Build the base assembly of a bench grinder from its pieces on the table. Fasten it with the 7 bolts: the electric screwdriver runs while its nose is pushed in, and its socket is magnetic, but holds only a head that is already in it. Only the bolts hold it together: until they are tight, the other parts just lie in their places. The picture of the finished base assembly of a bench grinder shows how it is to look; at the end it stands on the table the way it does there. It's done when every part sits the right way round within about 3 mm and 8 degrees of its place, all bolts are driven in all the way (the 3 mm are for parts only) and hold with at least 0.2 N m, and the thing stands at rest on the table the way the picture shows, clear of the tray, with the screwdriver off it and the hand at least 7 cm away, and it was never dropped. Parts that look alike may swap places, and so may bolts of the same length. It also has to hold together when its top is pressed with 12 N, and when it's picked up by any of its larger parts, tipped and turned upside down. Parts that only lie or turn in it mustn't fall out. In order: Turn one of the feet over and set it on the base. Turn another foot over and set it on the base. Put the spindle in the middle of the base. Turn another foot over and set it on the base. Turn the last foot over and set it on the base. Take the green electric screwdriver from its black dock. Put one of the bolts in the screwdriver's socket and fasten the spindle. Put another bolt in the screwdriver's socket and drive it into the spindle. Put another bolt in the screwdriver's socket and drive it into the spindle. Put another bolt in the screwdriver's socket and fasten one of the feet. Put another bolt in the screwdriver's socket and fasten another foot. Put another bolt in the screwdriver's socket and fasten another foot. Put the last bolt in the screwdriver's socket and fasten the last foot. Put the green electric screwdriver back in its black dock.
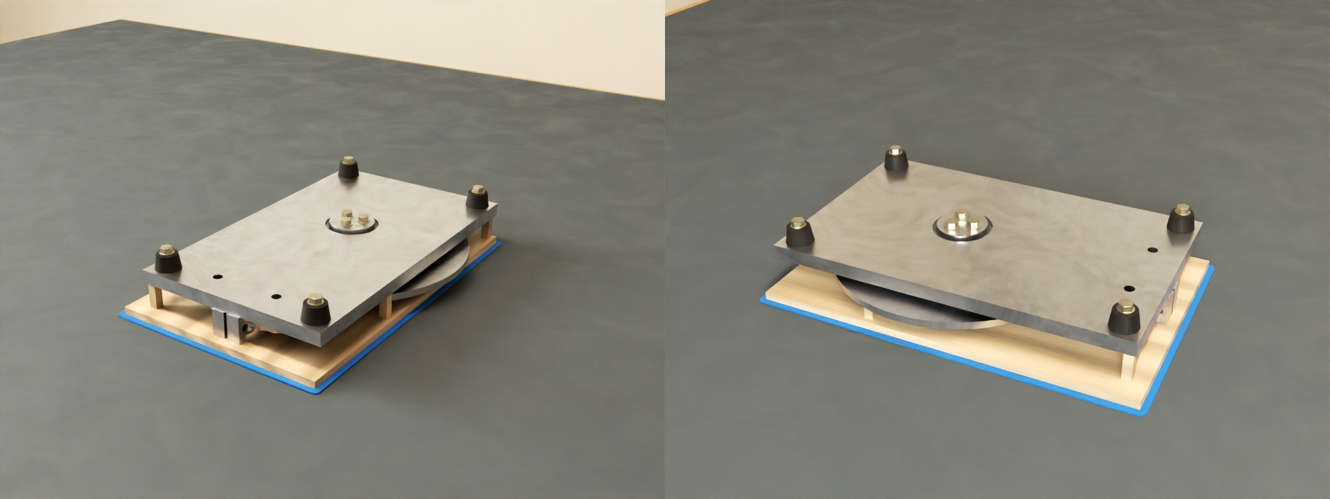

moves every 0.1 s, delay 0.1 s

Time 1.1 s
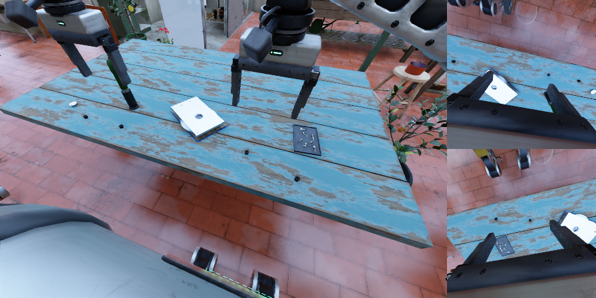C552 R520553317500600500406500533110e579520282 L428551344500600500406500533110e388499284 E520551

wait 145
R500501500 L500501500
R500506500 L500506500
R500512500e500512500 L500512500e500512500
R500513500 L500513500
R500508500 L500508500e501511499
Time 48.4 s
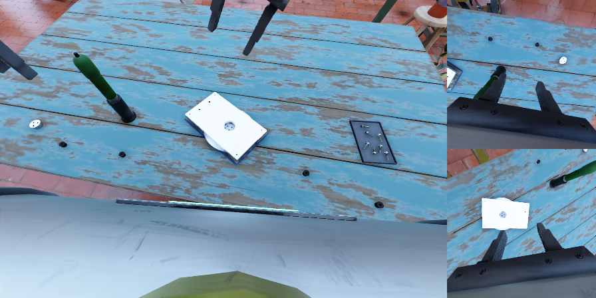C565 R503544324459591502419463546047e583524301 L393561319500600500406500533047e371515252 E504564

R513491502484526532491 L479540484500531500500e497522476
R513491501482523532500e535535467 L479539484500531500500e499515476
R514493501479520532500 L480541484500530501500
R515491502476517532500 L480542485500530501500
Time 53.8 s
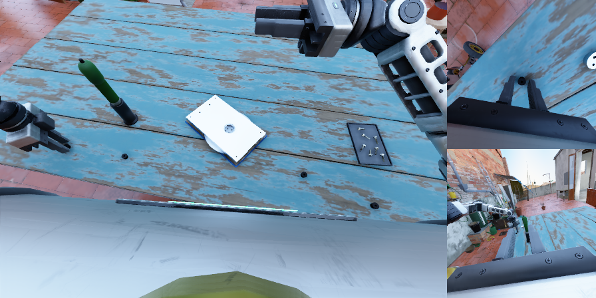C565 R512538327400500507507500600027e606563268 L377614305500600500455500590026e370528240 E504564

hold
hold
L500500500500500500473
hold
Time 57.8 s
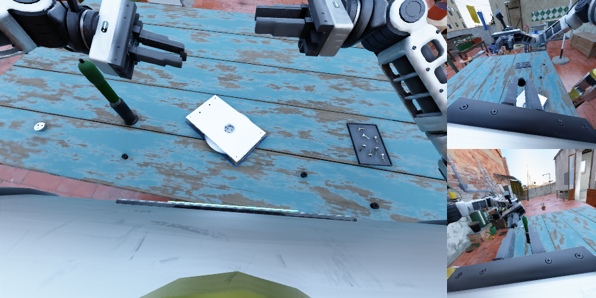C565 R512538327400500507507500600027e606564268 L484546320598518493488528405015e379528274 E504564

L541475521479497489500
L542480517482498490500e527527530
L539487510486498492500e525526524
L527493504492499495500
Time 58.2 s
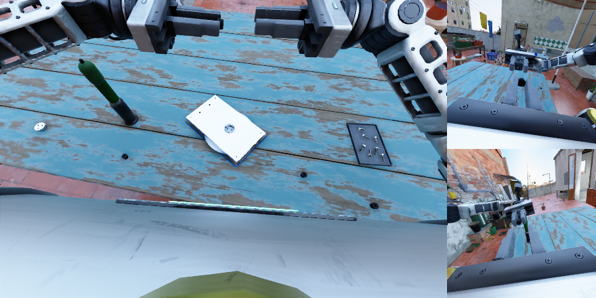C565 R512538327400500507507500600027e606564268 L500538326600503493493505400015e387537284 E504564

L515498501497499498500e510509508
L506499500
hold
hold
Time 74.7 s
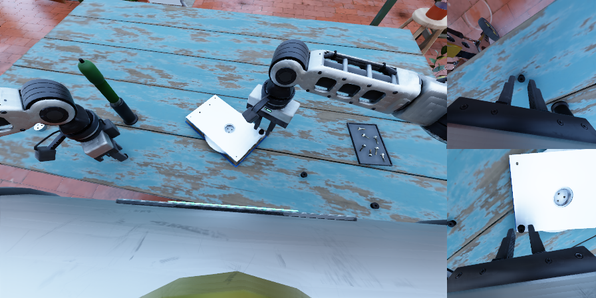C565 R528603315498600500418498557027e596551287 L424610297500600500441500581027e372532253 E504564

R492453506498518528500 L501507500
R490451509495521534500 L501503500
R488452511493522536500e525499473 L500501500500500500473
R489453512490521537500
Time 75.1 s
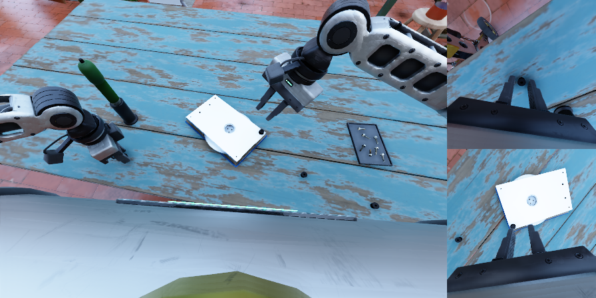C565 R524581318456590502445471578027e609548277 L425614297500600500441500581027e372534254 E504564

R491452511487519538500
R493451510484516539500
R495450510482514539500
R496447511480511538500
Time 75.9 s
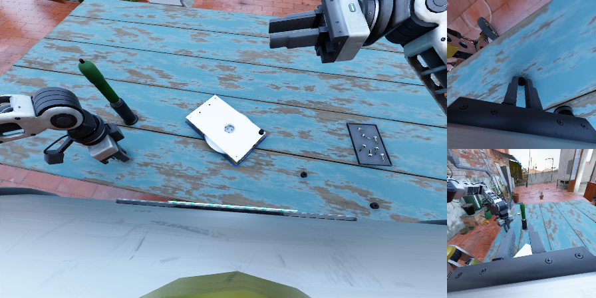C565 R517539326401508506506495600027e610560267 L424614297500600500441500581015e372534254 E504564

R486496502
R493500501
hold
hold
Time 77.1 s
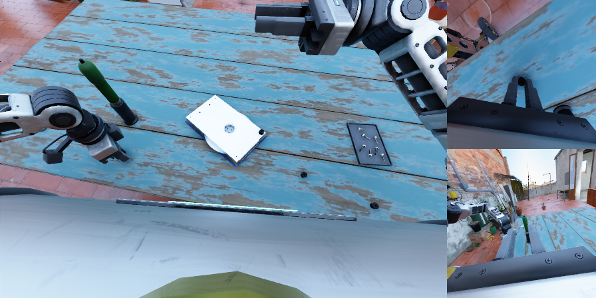C565 R512537327400500507507500600027e607562269 L424613297500600500441500581015e372534254 E504564

L515461505498483489500
L529460511496476485500
R500500500 L540463515492470481500
L545465517489467478500
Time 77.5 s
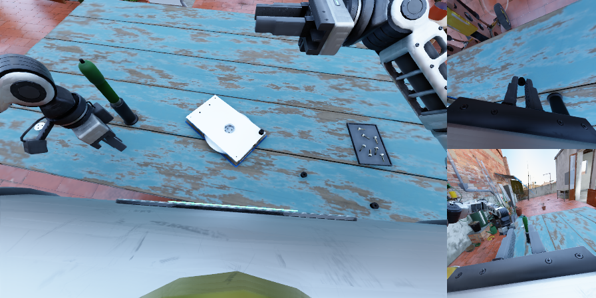C565 R512537327400500507507500600027e607562269 L433595301519598499421516559015e372530253 E504564

L546467517486465477500
L545468517483465476500e504505514
L542468517479466476500
L539467516476468477500
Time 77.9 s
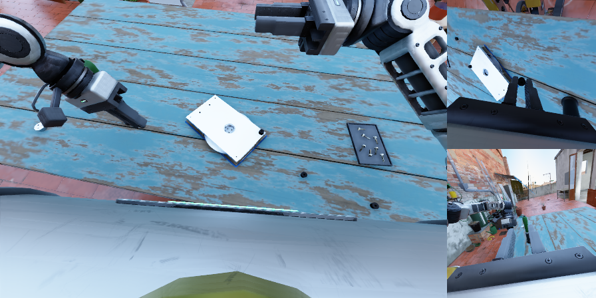C565 R512537327400500507507500600027e607562269 L451583307548587496414548514015e373532258 E504564

L538467515473470477500
L538467515471473477500
L537466516468476477500
L536465516466479477500
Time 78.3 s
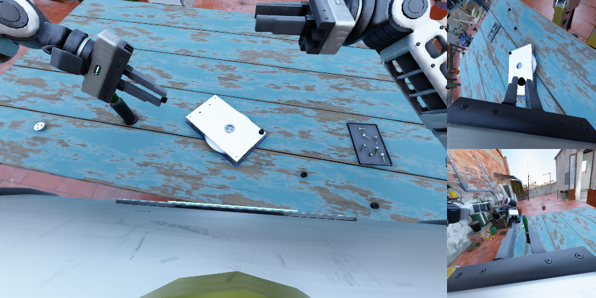C565 R512536327400500507507500600027e607561269 L468568314577563494442567455015e376536265 E504564

L537463517464482478500
L539460517463485479500
L540460518464489480500e519512526
L540461517467492481500
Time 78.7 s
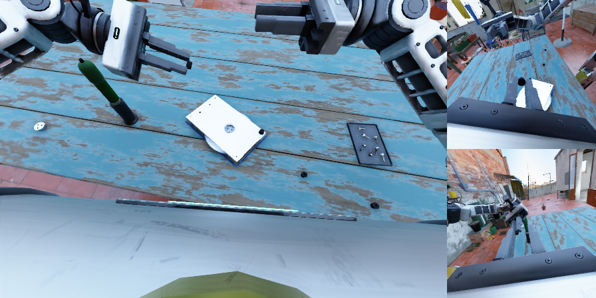C565 R512536327400500507507500600027e607561269 L486549322596526493483538409015e384543277 E504564

L539468513472495484500e526520525
L538478508478498488500e529526521
L530488504486499492500
L518496501494499496500
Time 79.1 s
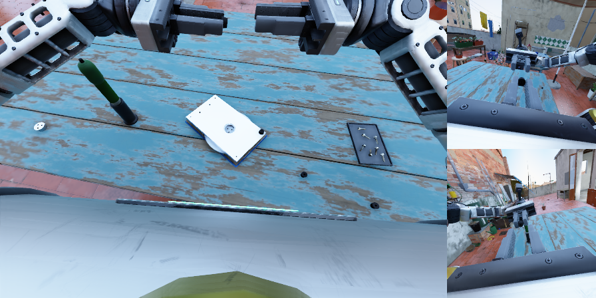C565 R512537327400500507507500600027e607562268 L503537327600502493493502400015e395552286 E504564

L507500499
L502500499
hold
hold
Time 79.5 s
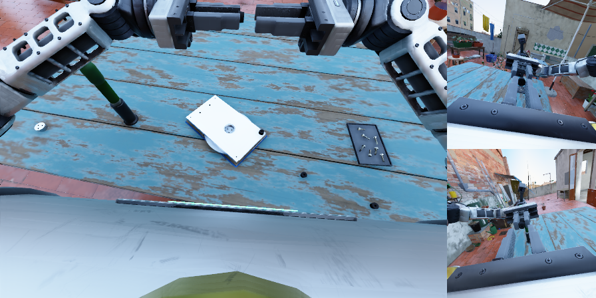C565 R512537327400500507507500600027e607562268 L506537327600500494494500400015e396552287 E504564

hold
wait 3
R496500501
R492500501
R489501501
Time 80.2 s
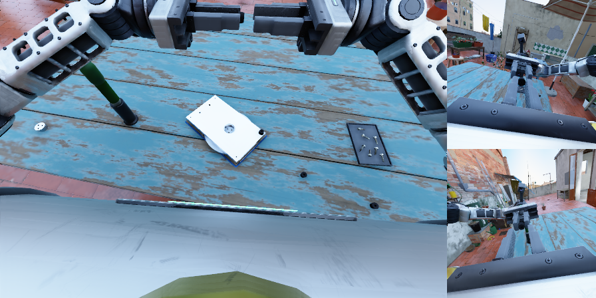C565 R511537327400500507507500600027e607562269 L506537327600500494494500400015e396552287 E504564

R488500501
R490500501
R494500501
hold
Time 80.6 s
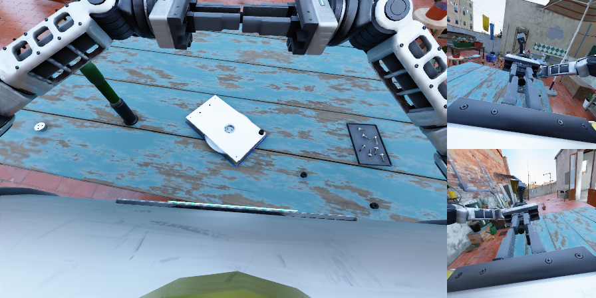C565 R507537327400500507507500600027e605562271 L506537327600500494494500400015e396552287 E504564

hold
R500500500500500501473
hold
R500500500
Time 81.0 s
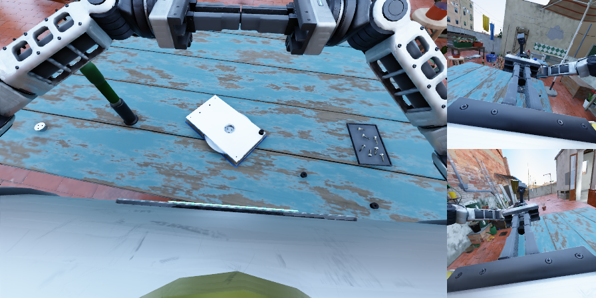C565 R506537327400499507507500600014e604563272 L506537328600500494494500400015e396552287 E504564

hold
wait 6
L500500500500500500514
L500500500500500500512
hold
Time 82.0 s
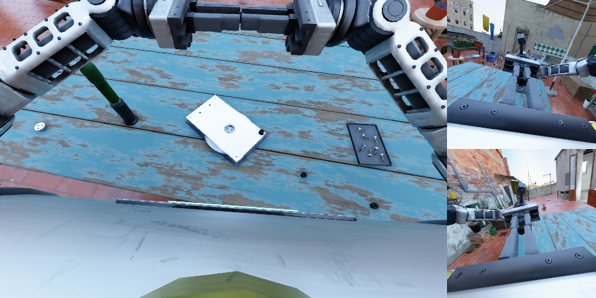C565 R506537327400499507507500600014e604563271 L506537327600500494494500400029e396552287 E504564

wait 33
R501500500 L499500500
R504500500 L495500500
R510500499500500498500 L489500500
R522503497503500493500 L476501501500500503500
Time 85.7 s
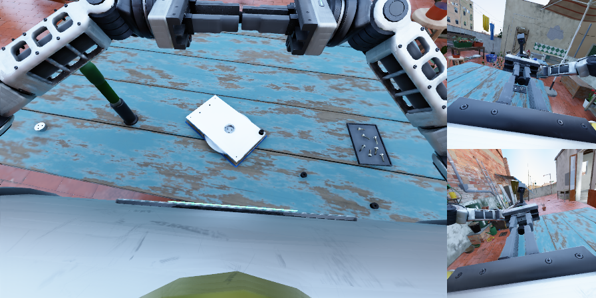C565 R507537327400499507507500600014e605563271 L505537327600500494494500400027e395552287 E504564

R529510494508499487500 L463501502500500505505
R518527484513497478500 L453501501501500507500
R501543475516495470500 L448502499501500510500
R490549472519492464500 L446502498501501512500
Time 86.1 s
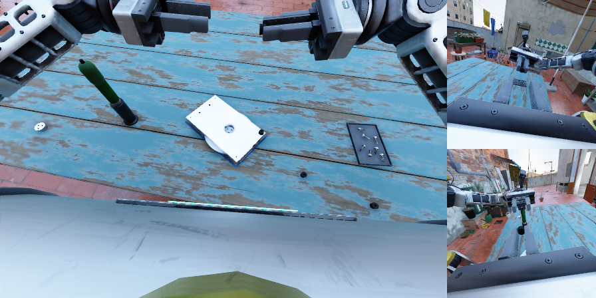C565 R516545322403524506502484599014e613555266 L487538328599509494494500400032e384546277 E504564

R489547472519489461500 L446503499501501512500
R491546473518486461500 L445504499501500513500
R492545473516483461500 L445504499501500514503
R493545472513480461500 L444505498501500516500
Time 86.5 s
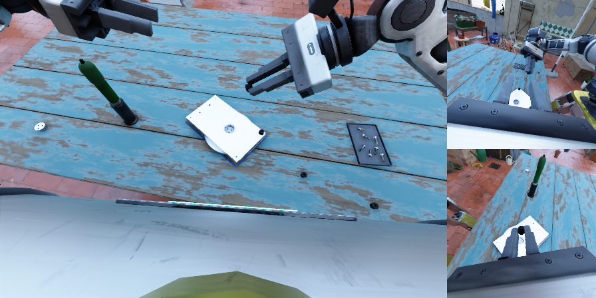C565 R512564311425566504474466590014e612549273 L467539327597525494494500400032e378539269 E504564

R495545472510478462500e460489544 L444507498501500516500
R496545472507478464500 L444509499501500517500e493486487
R497544475504480467500 L445511500501501518505
R498540483502484475500 L446515499501501518500
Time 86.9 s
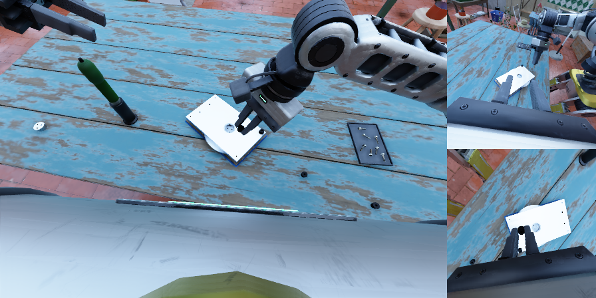C565 R509583299472596501431479570014e595544291 L443541326588547495494500400035e374531261 E504564

R500535491500489483500 L447520499501500518500
R501524496499494491500 L448523499501500518500
R500513499 L448526500501500518500
R500505500 L449529500501500519500
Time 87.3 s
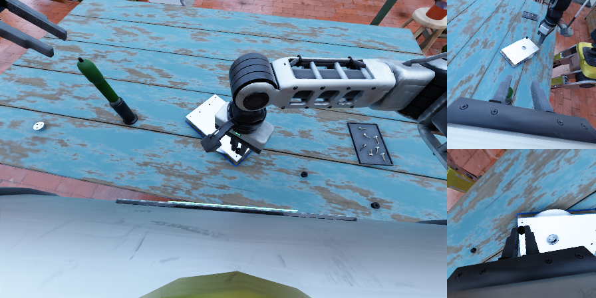C565 R509597294500600500417500556014e581547297 L419548325573568496494500400040e373528258 E504564

L449532499501500519505
L450533499501500518500
L452533498501500518497
L453534499502500517500
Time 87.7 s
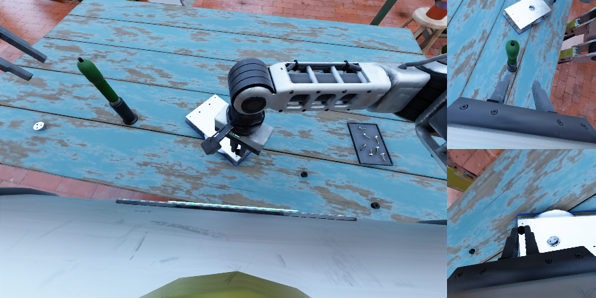C565 R509599294500600500417500556014e581548297 L397561325552585497494500400045e372527256 E504564

L453535499502500517500
L453535500501500516500
L453534500501500515500
L454534499501500514500
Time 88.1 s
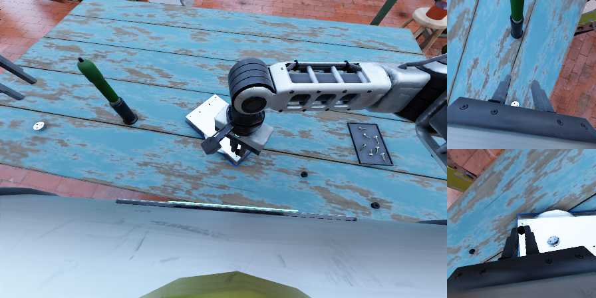C565 R509599294500600500417500556014e581548297 L376576324530595498494500400042e371527254 E504564

L454534499501500514500
L456535499501500513500
L461535499501500511500
L471535500501500509500
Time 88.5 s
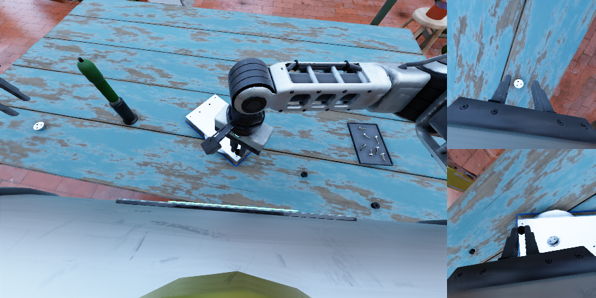C565 R509599294500600500417500556014e581548297 L356591323510599499494500400042e372530255 E504564

L482533501501500507500
L493525501
L498514500e501500502
L500506500
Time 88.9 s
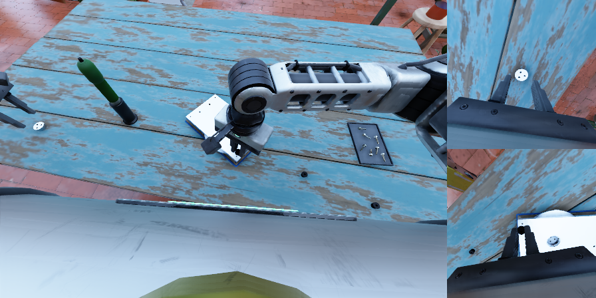C565 R509599294500600499417500556014e581548297 L347605323501600500494500400042e373534258 E504564

hold
hold
hold
hold
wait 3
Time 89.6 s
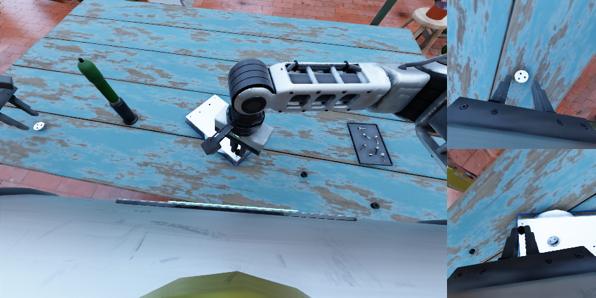C565 R509599294500600500417500556014e581548297 L347606323500600500494500400042e373533258 E504564

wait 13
R500504500
R499510501
R499514501
R499515501
R500512500
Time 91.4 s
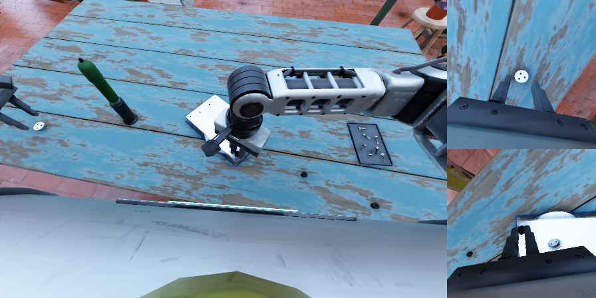C565 R509603295500600499417500556014e581550296 L347606323500600500494500400042e373533258 E504564

R500507499
R500503500
R500501500500500500514
R500501500500500500513
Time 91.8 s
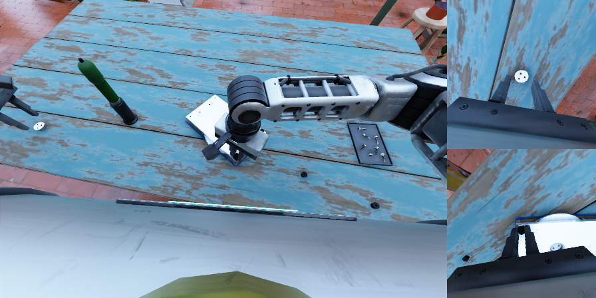C565 R509606295500600500417500556014e581551295 L347606323500600500494500400042e373533258 E504564

hold
hold
R500500500
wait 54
L500501500
R500496500 L501504500
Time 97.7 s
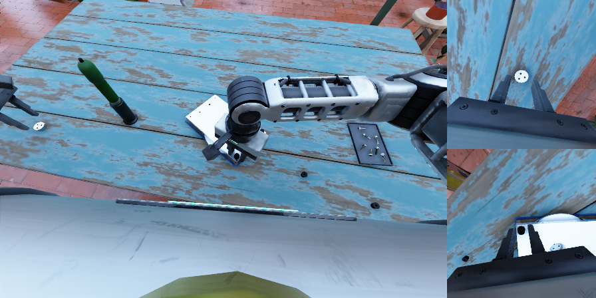C565 R509606295500600500417500556027e581551295 L347606323500600500494500400042e373533258 E504564

R500490500500498500500 L501509500
R502478501500490500500 L500514500
R508470503500480500500 L500515500
R524478508500468500500 L500511500500500501500
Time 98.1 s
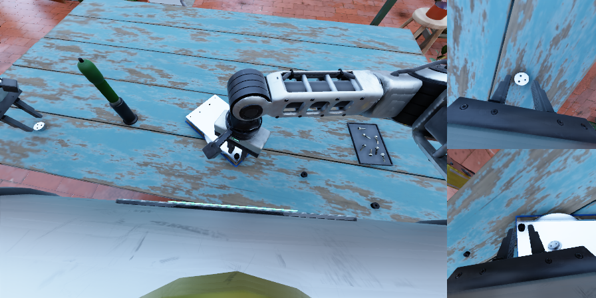C565 R509599295500600500412500547027e583546297 L348611323501600500494500400042e374536259 E504564

R537490512500459500500e536479488 L501506500
R540499513500455500500
R537502512500454500500 L500500500500500500460
R536503507500453500500 L499500500500500500460
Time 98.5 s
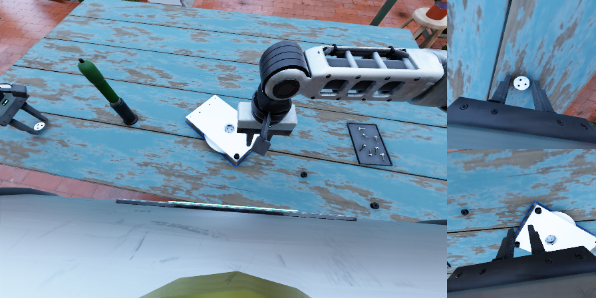C565 R522596299500600500400500496027e594541292 L348614323500600500494500400042e374536260 E504564

R536503501500453499500 L500500500500500500462
R535503494500454499500
R533502488500454500500e527488474
R529502480500453500500
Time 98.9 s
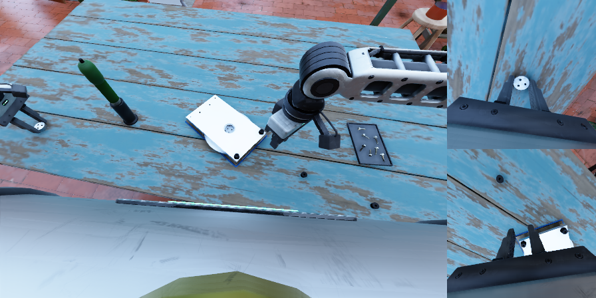C565 R538597300500600500426500433027e608537282 L348614323500600500494500400030e374536260 E504564

R527501474500453500500
R528502469500454499500
R527506468500456499500
R519517476500463500500
